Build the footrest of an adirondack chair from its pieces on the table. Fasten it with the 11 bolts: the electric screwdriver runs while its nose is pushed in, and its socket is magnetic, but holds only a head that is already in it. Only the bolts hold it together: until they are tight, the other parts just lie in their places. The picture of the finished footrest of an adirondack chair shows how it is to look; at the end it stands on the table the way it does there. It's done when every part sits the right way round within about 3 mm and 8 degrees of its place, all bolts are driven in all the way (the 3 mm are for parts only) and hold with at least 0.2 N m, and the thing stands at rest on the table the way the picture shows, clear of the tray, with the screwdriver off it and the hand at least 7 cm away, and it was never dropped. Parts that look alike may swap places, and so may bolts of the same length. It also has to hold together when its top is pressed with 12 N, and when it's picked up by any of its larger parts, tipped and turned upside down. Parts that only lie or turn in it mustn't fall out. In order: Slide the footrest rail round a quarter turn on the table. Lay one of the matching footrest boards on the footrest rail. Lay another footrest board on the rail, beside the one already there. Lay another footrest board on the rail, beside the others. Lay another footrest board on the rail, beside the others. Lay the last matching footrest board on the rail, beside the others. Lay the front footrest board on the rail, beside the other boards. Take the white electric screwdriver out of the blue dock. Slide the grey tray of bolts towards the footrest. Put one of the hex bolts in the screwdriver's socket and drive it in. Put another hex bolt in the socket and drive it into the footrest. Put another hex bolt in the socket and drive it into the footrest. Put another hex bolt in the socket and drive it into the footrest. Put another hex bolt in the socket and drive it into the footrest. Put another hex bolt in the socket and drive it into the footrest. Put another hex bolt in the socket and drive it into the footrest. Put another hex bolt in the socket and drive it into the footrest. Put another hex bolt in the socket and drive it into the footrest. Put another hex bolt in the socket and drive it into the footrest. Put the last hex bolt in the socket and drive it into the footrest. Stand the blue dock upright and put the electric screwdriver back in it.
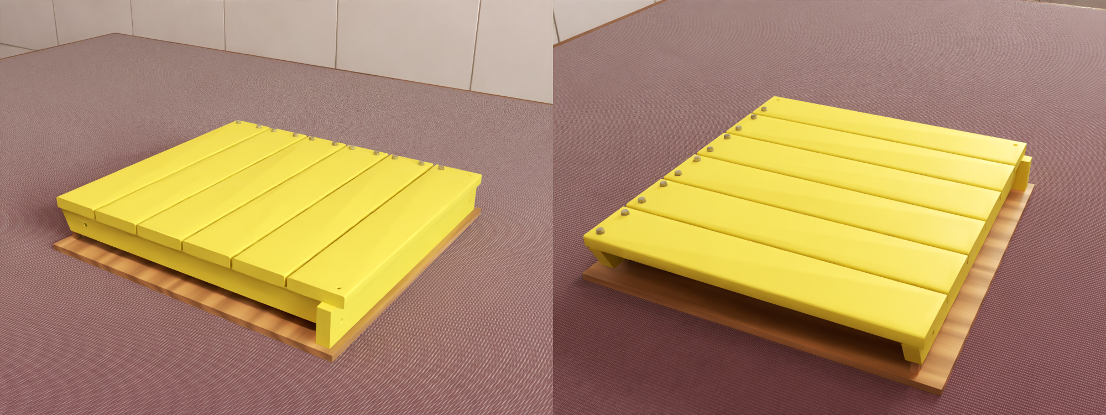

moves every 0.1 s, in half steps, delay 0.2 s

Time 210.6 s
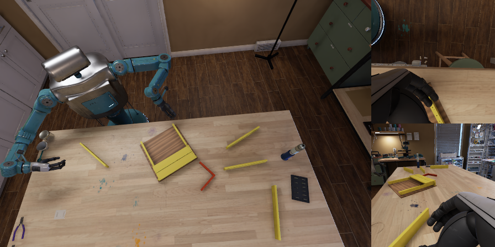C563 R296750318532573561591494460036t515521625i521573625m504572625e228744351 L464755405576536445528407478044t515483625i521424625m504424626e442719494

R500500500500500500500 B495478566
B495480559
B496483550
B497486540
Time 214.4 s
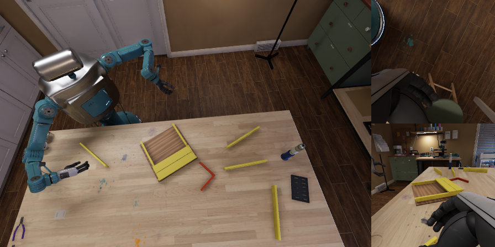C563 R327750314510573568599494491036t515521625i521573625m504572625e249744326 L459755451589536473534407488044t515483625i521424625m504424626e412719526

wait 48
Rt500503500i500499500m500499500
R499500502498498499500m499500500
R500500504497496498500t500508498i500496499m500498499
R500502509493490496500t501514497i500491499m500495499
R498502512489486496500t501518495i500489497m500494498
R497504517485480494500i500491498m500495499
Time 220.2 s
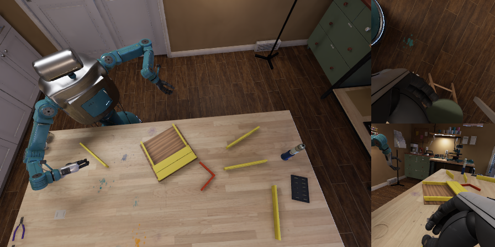C563 R326751319504582557598487512022t515530624i521567625m504568625e250744326 L459755451589536473534407488044t515483625i521424625m504424626e412719526

R495506525480472491500
R493506524480472491500
R492504526478472490500
R491504527478472490500
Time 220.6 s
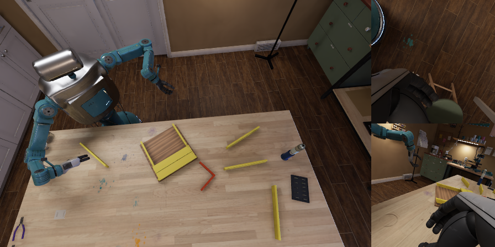C563 R324753324499591542592484537028t515526624i521568626m504568625e251745326 L459755451589536473534407488044t515483625i521424625m504424626e412719526

R491504527480472491500
R492506526480472491500
R492506526481472489500e493494500
R492506526481472489500e483482497
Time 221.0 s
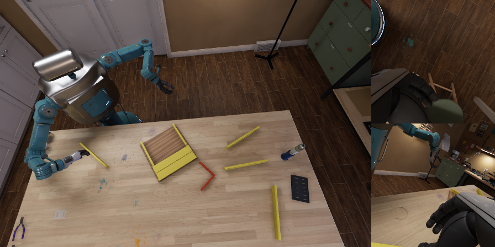C563 R323754329499596527581485557028t515526624i521568626m504568625e250746327 L459755451589536473534407488044t515483625i521424625m504424626e412719526

R490506526480472491500
R491510525480474491500
R494516522482476492500
R496524519486482492500
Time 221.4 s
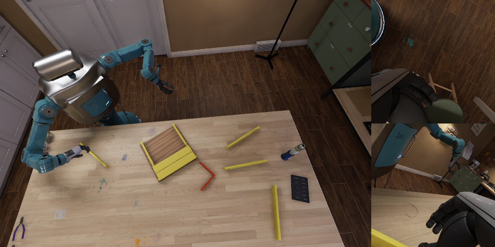C563 R321755333501599515569488572028t515526624i521568626m504568625e247744327 L459755451589536473534407488044t515483625i521424625m504424626e412719526

R497534514490486494500
R497538510495492497500
R499536506498496499500
R500530504
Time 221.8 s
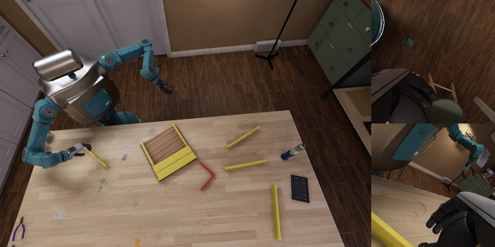C563 R320762336505600507560492580028t515526624i521568626m504568625e246747330 L459755451589536473534407488044t515483625i521424625m504424626e412719526

R501522503
R501512503
hold
hold
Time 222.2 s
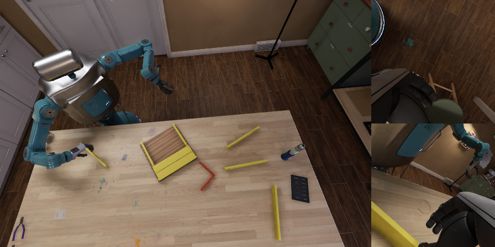C563 R320767337505600507560492580028t515526624i521568626m504568625e245749331 L459755451589536473534407488044t515483625i521424625m504424626e412719526

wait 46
R500502500
R500508500
R500516500
R500526500498498499500
